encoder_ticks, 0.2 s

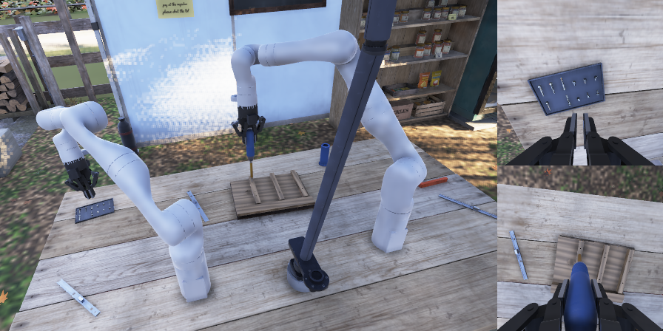R joints 28 40 -27 62 18 82 -46, 488 39 1013, 0 -1 -100, 10 -99 1, 32. L joints -36 64 1 41 2 91 39, 534 695 859, -25 -12 -96, -3 -99 13, 9. Camera -545 268 1596, 81 -17 -56, -24 -97 -5
2368,2509,1739,2753,2252,2977,1519,32,1638,2773,2056,2510,2076,3089,2490,9

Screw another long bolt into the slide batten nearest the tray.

2369,2509,1739,2750,2251,2979,1520,22,1641,2823,2092,2427,2084,3096,2416,10
